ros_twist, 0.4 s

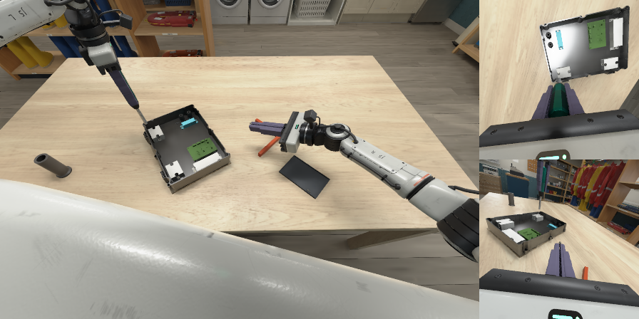R 571 75 101, 23 92 -31, 97 -21 9, 2. L 514 467 189, 0 -1 -100, -72 -69 1, 29. Base. Camera 138 17 564, 53 13 -84, 24 -97 0

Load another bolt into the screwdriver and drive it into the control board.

right_twist: {linear: {x: 0.019, y: 0.051, z: 0.016}, angular: {x: 0.32, y: 0.14, z: -0.08}}
right_gripper: {position: 0.000}
left_twist: {linear: {x: 0.000, y: 0.000, z: 0.000}, angular: {x: 0.00, y: 0.00, z: 0.00}}
left_gripper: {position: 0.000}
cmd_vel: {linear: {x: 0.000, y: 0.000}, angular: {z: 0.000}}
